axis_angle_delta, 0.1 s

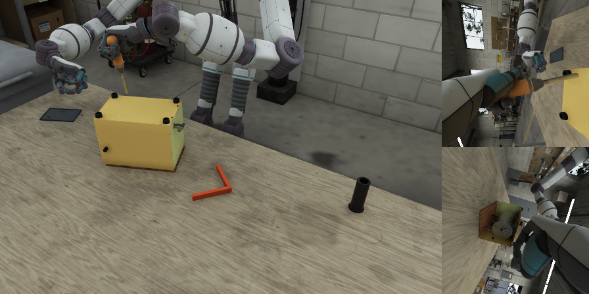R 775 -215 197, 79 54 -29, -53 84 10, 0, tips 24 50 133, 28 66 135, 8 56 78. L 802 -3 366, 73 -30 -61, 23 95 -19, 0, tips 85 -117 98, 31 -39 88, 7 -40 73. Base. Camera 1609 870 856, -71 -39 -58, -48 88 0

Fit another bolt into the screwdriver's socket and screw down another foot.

right position: 0.2 0.2 0.2; rotation: 0.86 -0.41 0.30 0.5; thumb: 0.0 0.3 -0.2; index: 0.1 -0.4 -0.2; middle: 0.0 0.0 0.0
left position: 2.7 -4.4 -0.8; rotation: -0.37 0.93 -0.08 4.0; thumb: -0.2 0.0 0.1; index: 0.1 -0.1 -0.7; middle: 0.0 -0.6 -0.4
base: 0.0 0.0 0.0
